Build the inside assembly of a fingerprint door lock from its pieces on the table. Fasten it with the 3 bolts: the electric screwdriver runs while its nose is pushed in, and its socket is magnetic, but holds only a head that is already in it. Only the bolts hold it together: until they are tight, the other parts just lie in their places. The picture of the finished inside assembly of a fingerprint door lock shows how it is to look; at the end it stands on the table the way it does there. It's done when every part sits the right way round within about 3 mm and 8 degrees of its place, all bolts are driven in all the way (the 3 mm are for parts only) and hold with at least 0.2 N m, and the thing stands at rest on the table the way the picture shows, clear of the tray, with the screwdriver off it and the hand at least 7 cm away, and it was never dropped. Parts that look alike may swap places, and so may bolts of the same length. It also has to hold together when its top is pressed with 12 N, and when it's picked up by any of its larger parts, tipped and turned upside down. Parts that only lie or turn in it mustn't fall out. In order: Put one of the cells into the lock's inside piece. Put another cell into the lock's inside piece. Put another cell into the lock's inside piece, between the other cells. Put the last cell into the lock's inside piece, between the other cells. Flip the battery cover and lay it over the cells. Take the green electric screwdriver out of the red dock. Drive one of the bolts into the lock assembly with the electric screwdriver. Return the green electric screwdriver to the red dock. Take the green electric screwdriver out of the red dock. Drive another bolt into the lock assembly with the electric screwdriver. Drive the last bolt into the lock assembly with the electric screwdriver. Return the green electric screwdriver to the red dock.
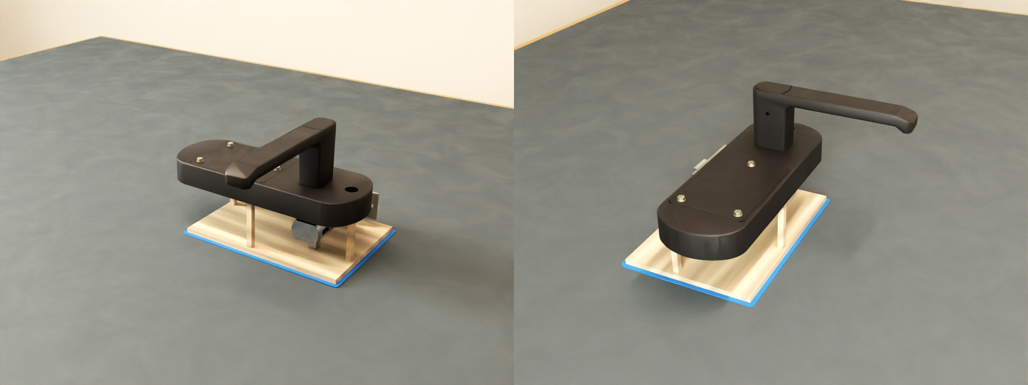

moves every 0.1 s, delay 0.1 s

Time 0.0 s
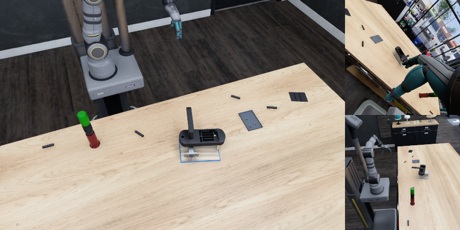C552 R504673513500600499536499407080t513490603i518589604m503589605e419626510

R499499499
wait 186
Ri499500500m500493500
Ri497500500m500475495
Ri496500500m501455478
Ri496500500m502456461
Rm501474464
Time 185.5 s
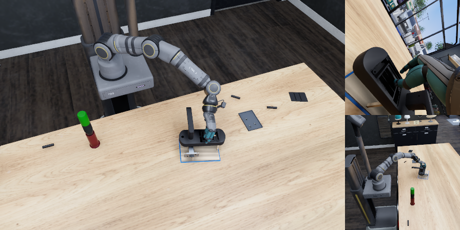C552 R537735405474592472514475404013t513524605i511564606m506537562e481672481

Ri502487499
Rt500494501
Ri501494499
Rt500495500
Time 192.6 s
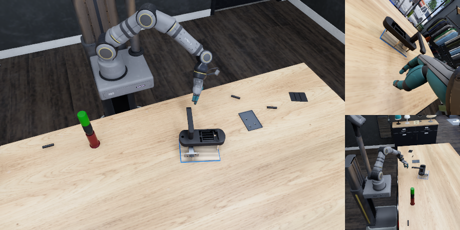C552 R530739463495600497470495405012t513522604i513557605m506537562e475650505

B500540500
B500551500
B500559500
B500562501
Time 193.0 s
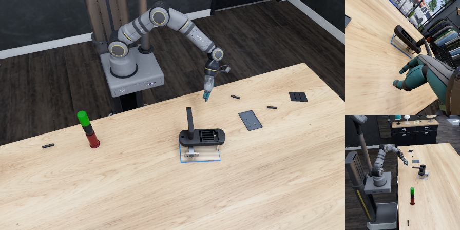C552 R547739469495600497470495405012t513522604i513557605m506537562e488650510

B500562501
B500557500
B500548500
B500536500
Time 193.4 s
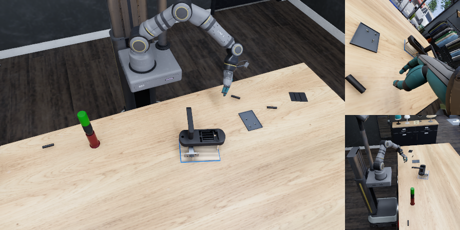C552 R570739478495600497470495405012t513522604i513557605m506537562e512650518

B500522500
hold
hold
hold
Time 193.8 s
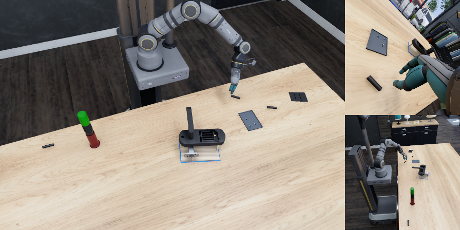C552 R577739481495600497470495405012t513522604i513557605m506537562e522650522

hold
hold
hold
hold
hold
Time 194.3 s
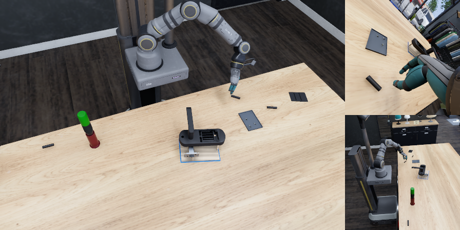C552 R577739481495600497470495405012t513522604i513557605m506537562e522650522

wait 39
R499500501500501499500
R500500504501501498500
R499502509501502497500
R498505512502503497500
R497509514501504497500
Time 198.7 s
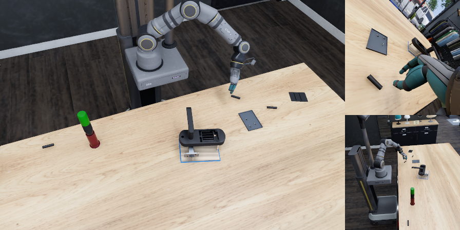C552 R577739482497600497468496405012t513522604i513557605m506537562e521650522

R496511513502504498500
R496511511501504499500
R496509507
hold
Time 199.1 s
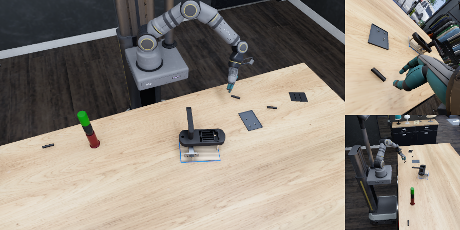C552 R576742487500600499464499407012t513522604i513557605m506537562e522650524

R498502500
hold
R499500499
hold
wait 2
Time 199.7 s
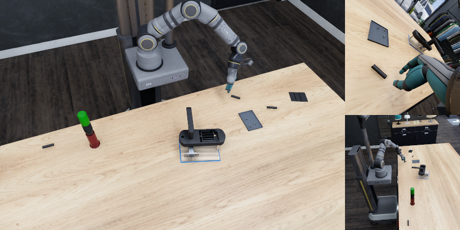C552 R576744488499600499463499407012t513522604i513557605m506537562e522651524

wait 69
R503499498
R507499496
R515501493
R523503490
R527507489501500500500
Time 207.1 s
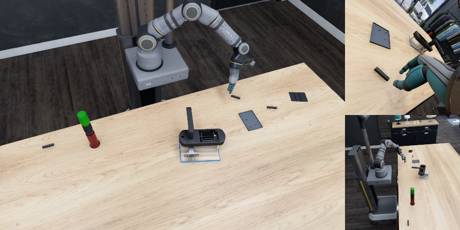C552 R579744487499600499463499407012t513522604i513557605m506537562e523652524

R527511489
R522515491
R515518493
R507518496
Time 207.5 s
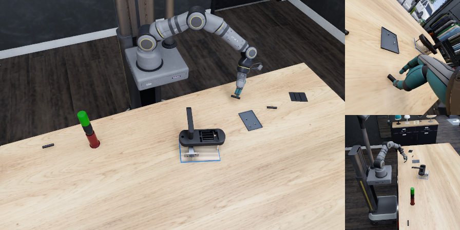C552 R588748483499600500463499407012t513522604i513557605m506537562e529662521

R503516498
R501511499
R500506499
R499503499
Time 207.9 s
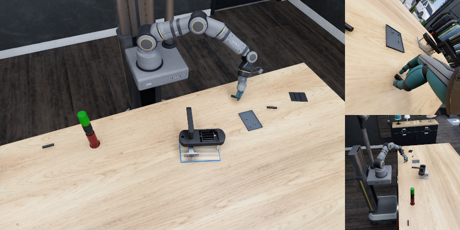C552 R590754483499600500463499407012t513522604i513557605m506537562e531667520

hold
hold
hold
hold
hold
Ri500501500
hold
hold
Ri499501500
hold
hold
hold
Ri500502501
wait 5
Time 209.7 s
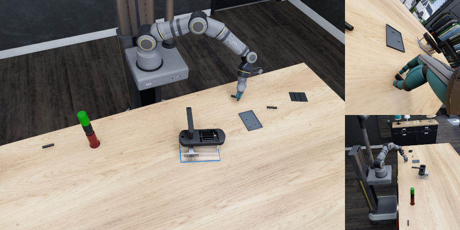C552 R589754483499600500463499407012t513522604i512557605m506537562e531668520

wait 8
Ri499502500
hold
hold
hold
hold
hold
Ri500502500
hold
hold
hold
Ri500502500
hold
hold
Rt500503500i500498500
Rt500507499i501493499m500500498
Rt501511498i502489498m500500497
Ri501491498
Rt500494501i499505501m500500502
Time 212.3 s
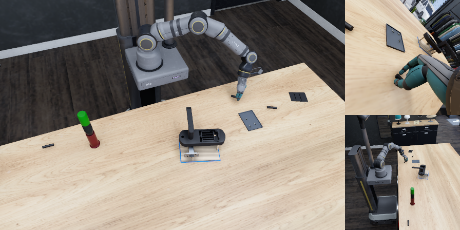C552 R589754483499600500463499407004t513527604i514552604m506537561e531668520

Rt499491502i498508502m500500502
Rt499490502i499509502
Rt499493501i499505501m499500501
hold
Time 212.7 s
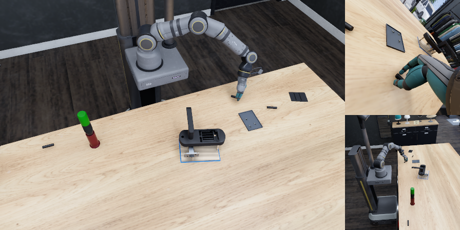C552 R589754482499600500463499407011t513522605i513556605m506537562e531668520

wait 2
Rt500499499
Rt500500499
Rt501501500
Rt500502500
Rt500502500
Rt500502500
Ri500501500
hold
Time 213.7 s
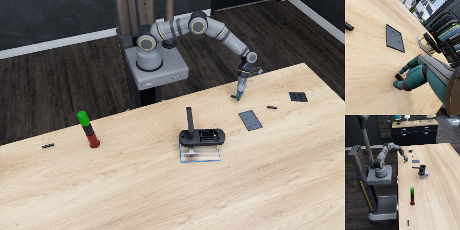C552 R589754483499600500463499407013t513521605i513558605m505536562e531668520

hold
hold
Ri500501500
hold
hold
hold
hold
hold
hold
Ri499500500
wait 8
Rt500502500i500498500
Rt500505500i500495500
R499500500
Rt500505500i501494500
Rt500505500i501494500
R500500500t500505500i501494500
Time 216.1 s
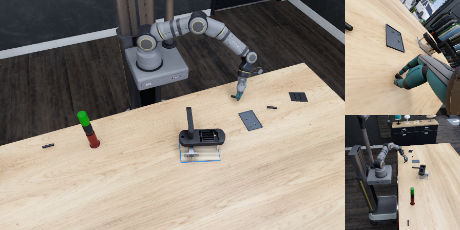C552 R589754482499600500463499407007t513526605i513554606m505536562e531668520

Rt500505500i501493500
Rt500505500i501492500
Rt501503499i501494498
Rt501505498i501492497m501500497
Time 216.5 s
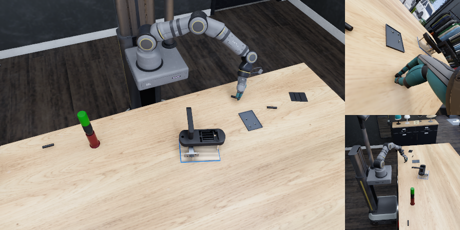C552 R589754482499600500463499407001t513530605i513551607m505536562e531668520

hold
Ri501494498
Rm500500497
hold
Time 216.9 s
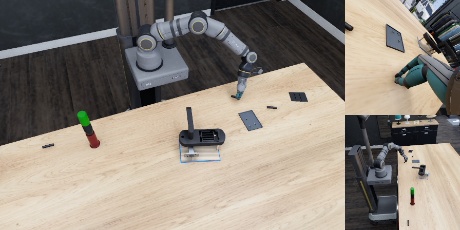C552 R589754483499600500463499407001t513529605i513549606m506537560e531668520

Rm500500497
hold
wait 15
R500497499
R500494498
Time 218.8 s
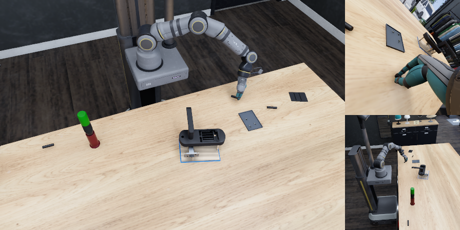C552 R589754483499600500463499407001t513530605i513550606m506537556e531668520

R500487493501499499500
R499481486502498499500
R499474476503496497500
R500472467504494496500
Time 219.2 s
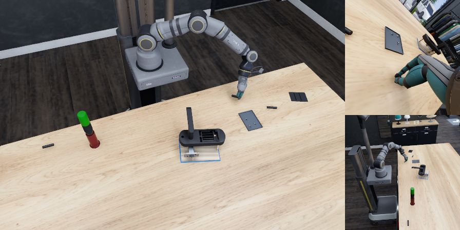C552 R590750481500600501464501407001t513529605i514549606m506537556e530665519

R500471462505493495500
R500474463505492495500
R499480470504493496500
R499486479503495497500
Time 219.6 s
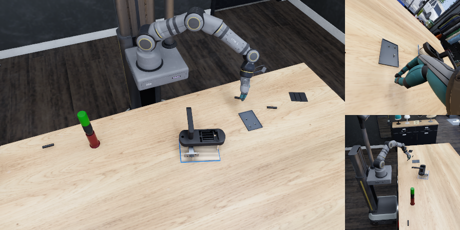C552 R590741469504600506471507405001t513529605i514549606m506537556e526659513

hold
R500497495
hold
hold
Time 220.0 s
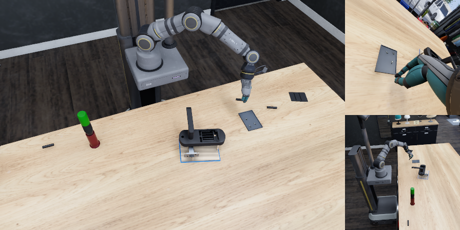C552 R590738464507599509476511404001t513529605i514549606m506537556e524656510

hold
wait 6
B500497500
B500486500
B500472500
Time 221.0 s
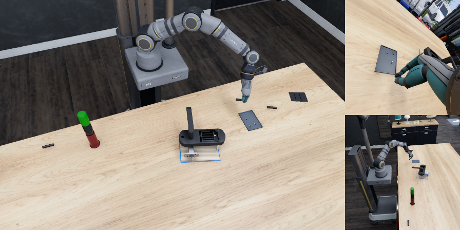C552 R589738464506599509476510404001t513529605i514549606m506537556e524657510

B500458500
B500447500
B500440500
B500437500
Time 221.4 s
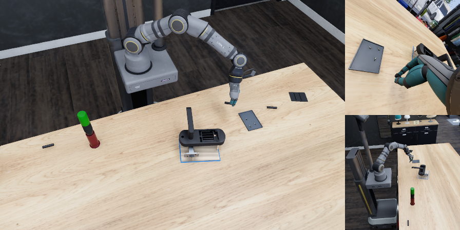C552 R572738457507599509476510404001t513529605i514549606m506537556e509656504

B500439500
B500445500
B500455501
B500467501
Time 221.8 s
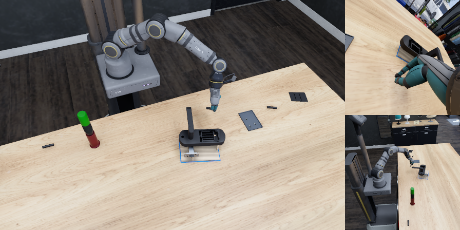C552 R549738449507599509476511404001t513529605i514549606m506537556e486657496

B500482500
hold
R501500500
hold
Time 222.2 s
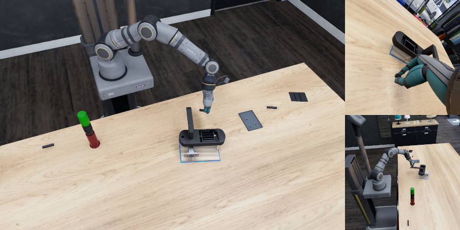C552 R543738447507599509476510404001t513529605i514549606m506537556e478657493

hold
hold
Rt501506498
hold
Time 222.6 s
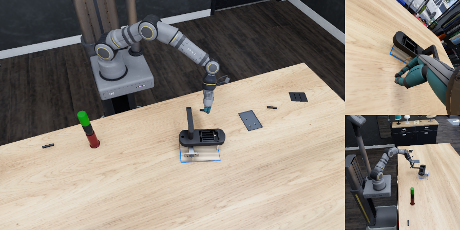C552 R543738447507599509476510404001t513529605i514549606m506537556e478657493

hold
hold
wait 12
R499498497500499499500
R499495492501498498500
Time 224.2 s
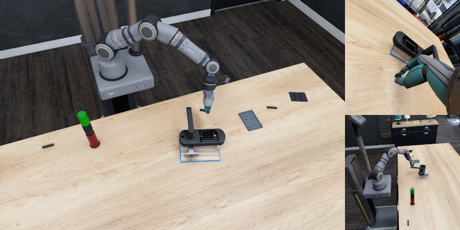C552 R543738447507599509476510404001t513530604i514549606m506537556e478657493

R499490483502496497500
R499484473504493495500
R499479464505490492500
R498477455506487489500
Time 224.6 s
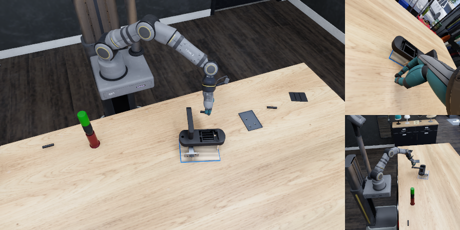C552 R543734440510599512482514403001t513530604i514549606m506537556e476655490

R499478451506485488500
R499483449505484488500
R500490453504486488500
R499498460503489490500
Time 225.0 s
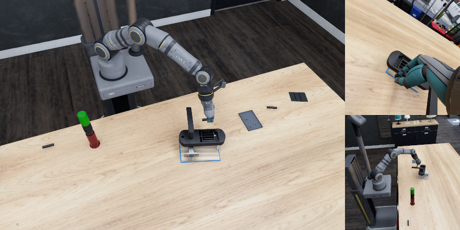C552 R544727424520596522502522402001t513530604i514549606m506537556e469652479

R499505471502492492500
R499509481501495495500
R499510489
R499508495500499499500
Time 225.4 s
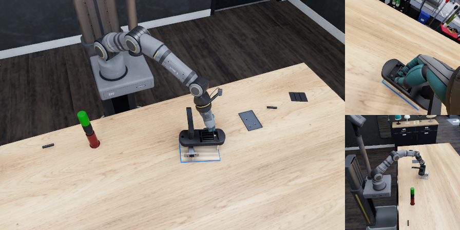C552 R544729414526593526513524404001t513530604i514549606m506537556e466656471

R499506498
hold
hold
R499499500
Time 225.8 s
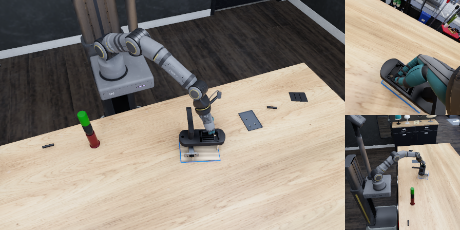C552 R544731413526593526513524404001t513530604i514549606m506537556e466657469

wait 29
Rt500505499
hold
hold
hold
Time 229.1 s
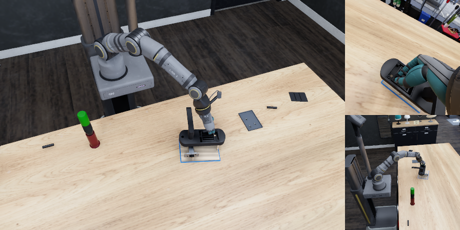C552 R544731414526593526513524404001t513529605i514549606m506537556e466657469

Rt501506498
hold
hold
hold
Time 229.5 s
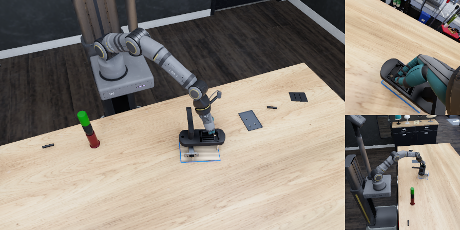C552 R544731414526593526513524404001t513530604i514549606m506537556e466657469

Rt500505499
hold
hold
Rt501506498
hold
